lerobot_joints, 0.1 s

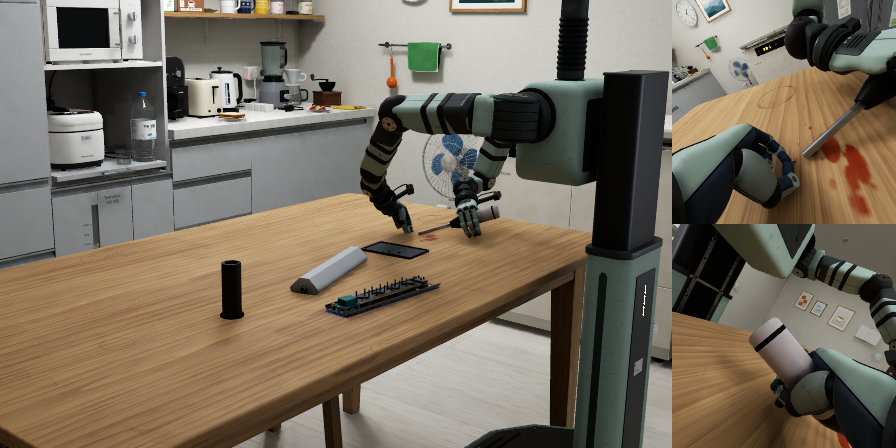R joints 89 12 4 76 -69 -52 -72, 335 -83 783, -53 30 -80, -26 84 48, 0, tips 12 42 99, 18 42 102, 4 30 97, -10 37 99. L joints 93 7 29 67 -17 -30 -47, 509 -15 766, -39 -22 -89, -50 87 0, 0, tips 15 -34 90, 16 -44 91, 6 -38 53, -9 -36 47. Torso joints 702. Base. Camera -871 1855 1326, 65 -73 -23, -75 -66 1
{"right_j1.pos": 89.4, "right_j2.pos": 12.2, "right_j3.pos": 3.9, "right_j4.pos": 76.4, "right_j5.pos": -69.3, "right_j6.pos": -51.6, "right_j7.pos": -72.2, "right_grip.pos": 0, "right_thumb_x.pos": 12.2, "right_thumb_y.pos": 41.7, "right_thumb_z.pos": 99.4, "right_index_x.pos": 17.8, "right_index_y.pos": 42.0, "right_index_z.pos": 102.4, "right_middle_x.pos": 4.3, "right_middle_y.pos": 29.9, "right_middle_z.pos": 96.9, "right_ring_x.pos": -9.8, "right_ring_y.pos": 36.6, "right_ring_z.pos": 98.9, "left_j1.pos": 93.0, "left_j2.pos": 7.4, "left_j3.pos": 29.2, "left_j4.pos": 66.7, "left_j5.pos": -16.8, "left_j6.pos": -30.3, "left_j7.pos": -47.5, "left_grip.pos": 0, "left_thumb_x.pos": 14.9, "left_thumb_y.pos": -33.8, "left_thumb_z.pos": 90.2, "left_index_x.pos": 16.2, "left_index_y.pos": -44.4, "left_index_z.pos": 91.4, "left_middle_x.pos": 5.6, "left_middle_y.pos": -37.9, "left_middle_z.pos": 53.3, "left_ring_x.pos": -8.6, "left_ring_y.pos": -35.9, "left_ring_z.pos": 47.2, "t1.pos": 702.4, "forward.pos": 0.0, "left.pos": 0.0, "turn_left.pos": 0.0}

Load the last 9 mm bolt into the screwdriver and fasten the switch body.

{"right_j1.pos": 89.6, "right_j2.pos": 12.1, "right_j3.pos": 3.8, "right_j4.pos": 76.5, "right_j5.pos": -69.3, "right_j6.pos": -51.5, "right_j7.pos": -72.2, "right_grip.pos": 0, "right_thumb_x.pos": 22.0, "right_thumb_y.pos": 63.8, "right_thumb_z.pos": 86.5, "right_index_x.pos": 15.9, "right_index_y.pos": 20.1, "right_index_z.pos": 87.0, "right_middle_x.pos": 4.2, "right_middle_y.pos": 28.5, "right_middle_z.pos": 96.5, "right_ring_x.pos": -9.4, "right_ring_y.pos": 35.2, "right_ring_z.pos": 98.1, "left_j1.pos": 92.1, "left_j2.pos": 7.1, "left_j3.pos": 29.4, "left_j4.pos": 66.9, "left_j5.pos": -16.9, "left_j6.pos": -28.8, "left_j7.pos": -47.4, "left_grip.pos": 0, "left_thumb_x.pos": 15.5, "left_thumb_y.pos": -37.0, "left_thumb_z.pos": 87.9, "left_index_x.pos": 16.8, "left_index_y.pos": -41.2, "left_index_z.pos": 89.0, "left_middle_x.pos": 5.6, "left_middle_y.pos": -38.0, "left_middle_z.pos": 53.2, "left_ring_x.pos": -8.6, "left_ring_y.pos": -35.8, "left_ring_z.pos": 47.6, "t1.pos": 702.6, "forward.pos": -0.2, "left.pos": 0.2, "turn_left.pos": 0.0}
